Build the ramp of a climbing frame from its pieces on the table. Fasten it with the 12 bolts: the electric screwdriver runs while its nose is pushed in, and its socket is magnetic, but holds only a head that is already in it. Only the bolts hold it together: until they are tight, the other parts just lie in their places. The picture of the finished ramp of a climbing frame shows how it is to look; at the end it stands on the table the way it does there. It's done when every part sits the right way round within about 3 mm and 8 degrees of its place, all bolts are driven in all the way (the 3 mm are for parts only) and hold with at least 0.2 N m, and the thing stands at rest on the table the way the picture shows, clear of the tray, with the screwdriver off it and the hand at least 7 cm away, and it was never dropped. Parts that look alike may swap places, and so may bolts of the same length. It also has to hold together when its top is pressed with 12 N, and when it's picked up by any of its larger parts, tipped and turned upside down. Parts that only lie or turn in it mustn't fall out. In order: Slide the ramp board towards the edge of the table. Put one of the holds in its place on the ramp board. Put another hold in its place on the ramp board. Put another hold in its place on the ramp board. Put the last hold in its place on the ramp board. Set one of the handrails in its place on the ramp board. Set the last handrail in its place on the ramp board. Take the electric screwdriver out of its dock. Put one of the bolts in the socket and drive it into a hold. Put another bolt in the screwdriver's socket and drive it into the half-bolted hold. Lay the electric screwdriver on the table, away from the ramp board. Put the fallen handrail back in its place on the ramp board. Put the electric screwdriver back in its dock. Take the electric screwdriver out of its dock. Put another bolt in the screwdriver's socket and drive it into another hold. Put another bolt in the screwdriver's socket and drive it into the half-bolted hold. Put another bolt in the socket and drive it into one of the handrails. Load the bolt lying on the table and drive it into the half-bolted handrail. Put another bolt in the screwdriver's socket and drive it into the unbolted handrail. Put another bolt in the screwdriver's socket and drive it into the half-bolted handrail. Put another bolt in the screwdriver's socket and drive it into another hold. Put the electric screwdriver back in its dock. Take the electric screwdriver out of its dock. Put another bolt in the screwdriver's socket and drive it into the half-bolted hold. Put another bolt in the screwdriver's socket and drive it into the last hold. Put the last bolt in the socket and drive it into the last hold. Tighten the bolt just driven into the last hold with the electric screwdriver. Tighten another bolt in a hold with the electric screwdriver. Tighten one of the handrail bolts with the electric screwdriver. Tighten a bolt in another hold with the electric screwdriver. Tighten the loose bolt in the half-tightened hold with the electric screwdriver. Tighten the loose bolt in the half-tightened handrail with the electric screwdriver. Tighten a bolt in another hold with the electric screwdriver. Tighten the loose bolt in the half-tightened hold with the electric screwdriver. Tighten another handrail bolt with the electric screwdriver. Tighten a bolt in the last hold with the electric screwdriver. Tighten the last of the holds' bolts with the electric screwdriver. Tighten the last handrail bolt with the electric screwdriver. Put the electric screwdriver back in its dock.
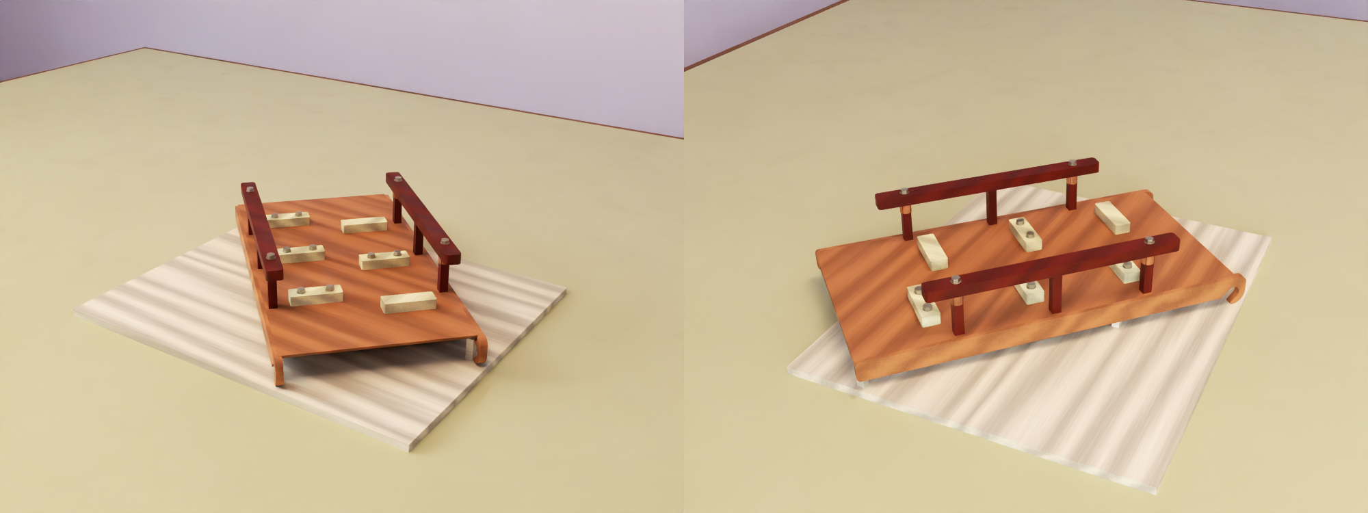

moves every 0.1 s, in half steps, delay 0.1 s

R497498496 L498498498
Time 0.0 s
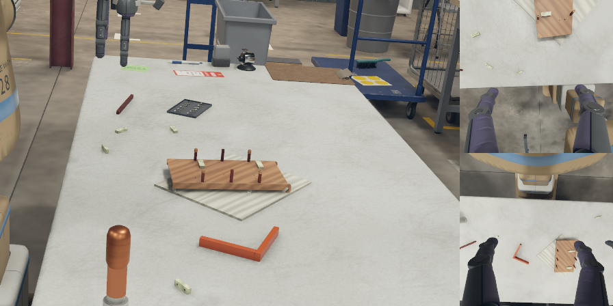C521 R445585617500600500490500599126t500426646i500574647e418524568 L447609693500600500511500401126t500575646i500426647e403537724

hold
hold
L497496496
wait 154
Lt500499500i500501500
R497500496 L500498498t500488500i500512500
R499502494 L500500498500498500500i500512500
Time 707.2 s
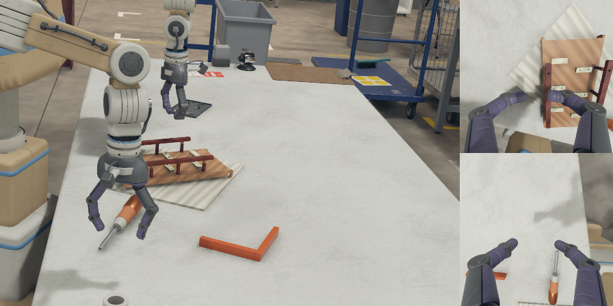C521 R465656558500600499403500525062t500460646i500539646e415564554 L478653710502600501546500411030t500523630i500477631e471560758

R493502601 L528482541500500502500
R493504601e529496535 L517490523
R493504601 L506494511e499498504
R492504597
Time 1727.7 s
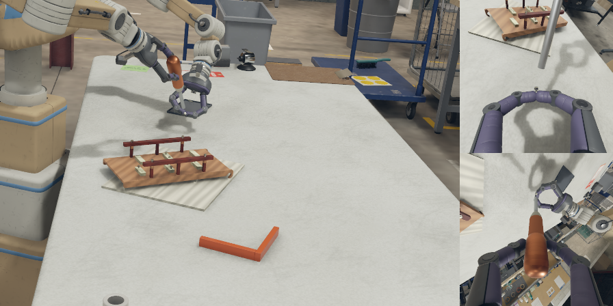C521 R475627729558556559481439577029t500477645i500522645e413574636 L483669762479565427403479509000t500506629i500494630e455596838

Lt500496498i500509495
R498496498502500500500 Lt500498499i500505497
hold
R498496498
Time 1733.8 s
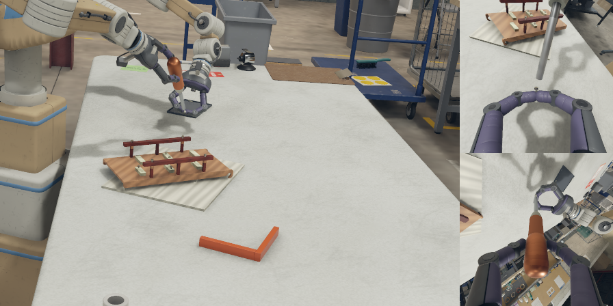C521 R475627729558555559481438576029t500477645i500522645e414576636 L483667761480565427403479509000t500506629i500494630e455596839

L494484491
L497488494
L497490496
hold
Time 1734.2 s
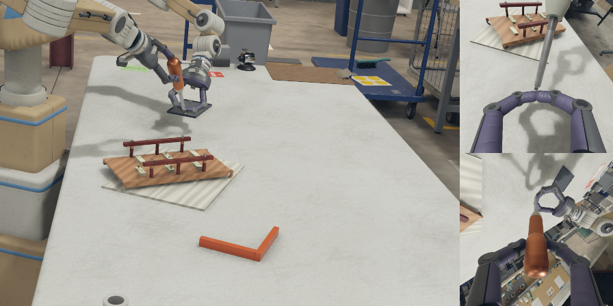C521 R475627729558555559481438576029t500477645i500522645e414576636 L482665759480565427403479509000t500506629i500494630e455596839

hold
hold
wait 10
L496496499500502498500
L496496499499506492500
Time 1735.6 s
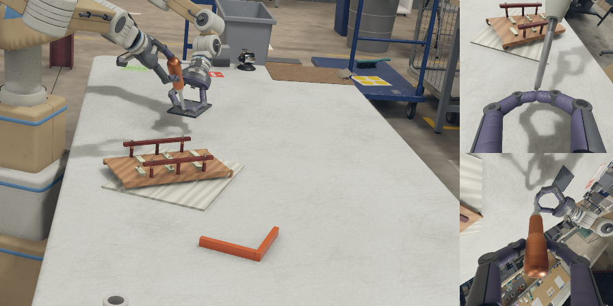C521 R475627729558555559481438576029t500477645i500522645e414576636 L482664758480565427403479509000t500506629i500494630e455596839

L498496498495510487500
L498496500495514485500
L498496500497514482500
L498496498497514482500
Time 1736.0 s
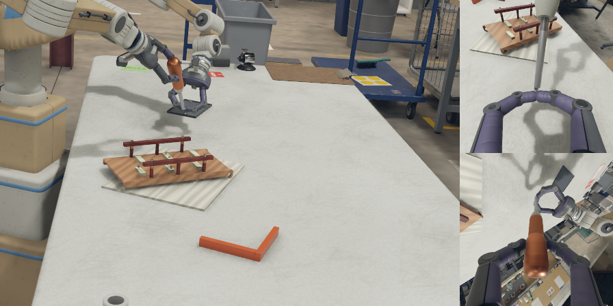C521 R475627729558555559481438576029t500477645i500522645e414576636 L482664758480564426402488517000t500506629i500494630e455595839

L498496498497514484500
L498496498495512487500
hold
L496498499499502496500
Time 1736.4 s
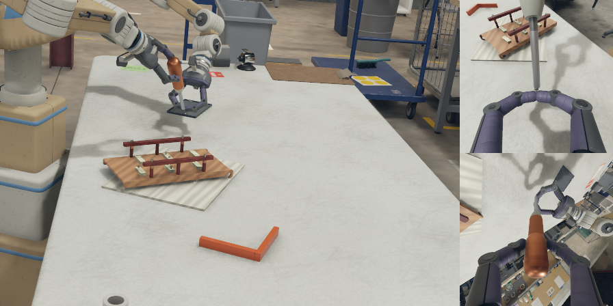C521 R475627729558555559481438576029t500477645i500522645e414576636 L483664758480565426403498525000t500506629i500494630e456595839

hold
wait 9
R498496498500502500500
R498494498501506504500
R500494500502512512500e512484512 L498496498
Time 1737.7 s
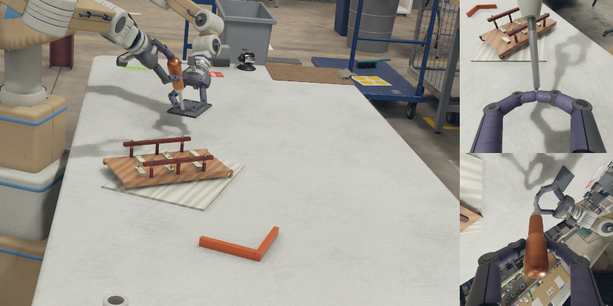C521 R475627729558556559482438576029t500477645i500522645e414576636 L482664758480565426403500526000t500506629i500494630e455595840

R502494502506520521500
R502494502508528529500
R502494500509532535500
R502494500507534537500
